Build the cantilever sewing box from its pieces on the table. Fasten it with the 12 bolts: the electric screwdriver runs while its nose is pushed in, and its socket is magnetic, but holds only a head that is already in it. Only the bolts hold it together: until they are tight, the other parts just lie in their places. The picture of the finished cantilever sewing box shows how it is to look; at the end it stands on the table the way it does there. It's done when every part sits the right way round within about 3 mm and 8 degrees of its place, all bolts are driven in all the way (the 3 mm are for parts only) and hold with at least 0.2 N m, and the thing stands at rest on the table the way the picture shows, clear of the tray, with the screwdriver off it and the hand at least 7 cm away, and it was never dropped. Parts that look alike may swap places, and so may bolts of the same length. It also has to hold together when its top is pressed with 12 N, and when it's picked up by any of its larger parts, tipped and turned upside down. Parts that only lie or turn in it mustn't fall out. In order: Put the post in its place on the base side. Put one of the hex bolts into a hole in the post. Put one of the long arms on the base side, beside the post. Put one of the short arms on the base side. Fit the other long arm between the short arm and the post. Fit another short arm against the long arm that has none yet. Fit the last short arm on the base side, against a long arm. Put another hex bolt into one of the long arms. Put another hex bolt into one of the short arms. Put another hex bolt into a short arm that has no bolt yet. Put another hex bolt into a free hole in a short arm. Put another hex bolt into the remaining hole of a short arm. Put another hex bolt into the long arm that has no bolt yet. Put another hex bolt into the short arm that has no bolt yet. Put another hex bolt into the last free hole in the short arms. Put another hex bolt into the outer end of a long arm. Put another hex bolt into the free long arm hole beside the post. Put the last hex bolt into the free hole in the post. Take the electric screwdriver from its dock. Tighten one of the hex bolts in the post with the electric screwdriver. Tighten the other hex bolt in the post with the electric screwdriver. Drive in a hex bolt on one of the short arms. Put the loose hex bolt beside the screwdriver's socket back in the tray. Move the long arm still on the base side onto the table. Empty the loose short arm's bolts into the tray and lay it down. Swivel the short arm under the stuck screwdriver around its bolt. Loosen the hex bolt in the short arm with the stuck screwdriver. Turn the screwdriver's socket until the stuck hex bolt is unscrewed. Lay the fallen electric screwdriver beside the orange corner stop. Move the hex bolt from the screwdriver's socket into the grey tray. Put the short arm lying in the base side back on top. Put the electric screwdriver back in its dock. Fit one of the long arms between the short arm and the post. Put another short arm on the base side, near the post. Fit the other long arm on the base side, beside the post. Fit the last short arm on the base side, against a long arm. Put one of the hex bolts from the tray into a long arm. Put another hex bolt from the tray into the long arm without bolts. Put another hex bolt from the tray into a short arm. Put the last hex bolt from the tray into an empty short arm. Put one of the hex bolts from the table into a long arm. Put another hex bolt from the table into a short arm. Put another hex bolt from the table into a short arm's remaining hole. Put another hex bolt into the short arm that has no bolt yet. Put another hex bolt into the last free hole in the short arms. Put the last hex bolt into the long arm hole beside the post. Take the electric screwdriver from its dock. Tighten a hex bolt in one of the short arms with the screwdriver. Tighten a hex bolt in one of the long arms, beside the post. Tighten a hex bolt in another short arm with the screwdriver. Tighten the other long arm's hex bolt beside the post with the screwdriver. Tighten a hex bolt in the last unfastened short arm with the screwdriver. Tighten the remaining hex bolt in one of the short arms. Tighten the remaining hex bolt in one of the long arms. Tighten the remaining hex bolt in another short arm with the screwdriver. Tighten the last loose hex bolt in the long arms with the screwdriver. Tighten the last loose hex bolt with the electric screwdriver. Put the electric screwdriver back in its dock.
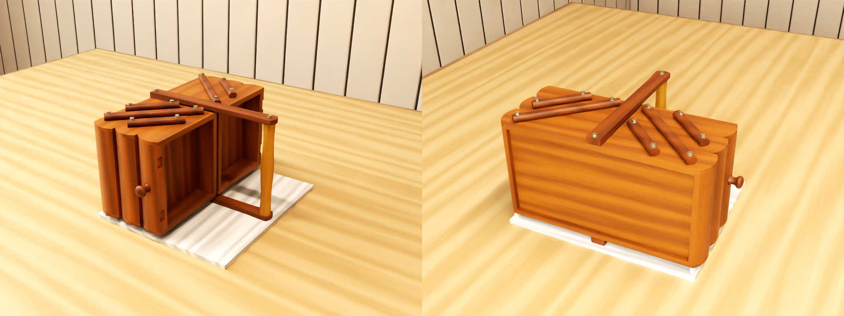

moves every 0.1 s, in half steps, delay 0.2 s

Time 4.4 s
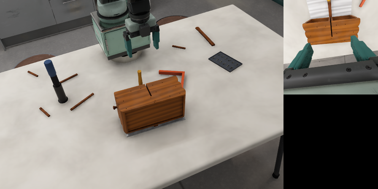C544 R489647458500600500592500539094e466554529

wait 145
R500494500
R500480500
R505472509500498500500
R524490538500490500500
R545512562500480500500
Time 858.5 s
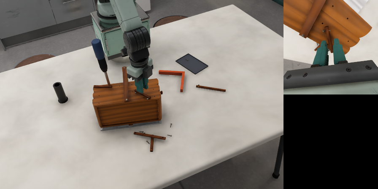C544 R486685447501600500563499578017e459573503

hold
hold
hold
hold
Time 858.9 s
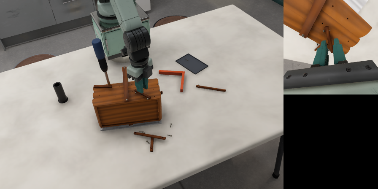C544 R486685447501600500563499578017e459573503

hold
hold
R500502500
R501510499
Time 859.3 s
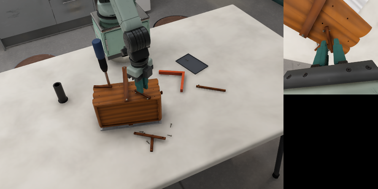C544 R486685447501600500563499578017e459573503

R500520497
R499522496
R499520496
R500516497
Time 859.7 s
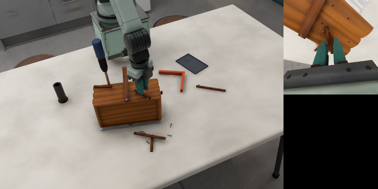C544 R486688447501600501563499578017e459575501

R499512499
R500508500
R500506500500500500496
hold
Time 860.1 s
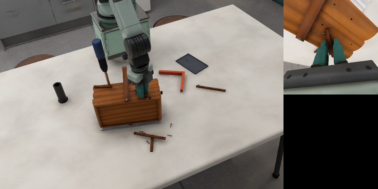C544 R486691446501600500563499578017e459576500

hold
hold
R500500500500500500496
hold
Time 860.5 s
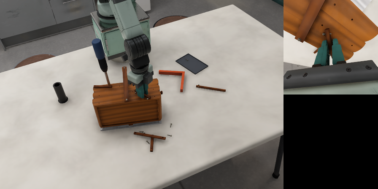C544 R486691446501600500563499578013e460577499

R500500500500500500495
hold
hold
hold
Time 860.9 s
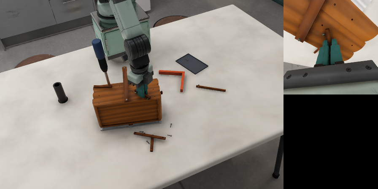C544 R486691446501600501563499578008e460577499

hold
hold
hold
hold
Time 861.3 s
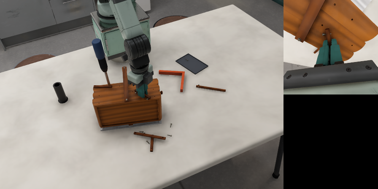C544 R486691446501600500563499578008e460577499

hold
hold
hold
hold
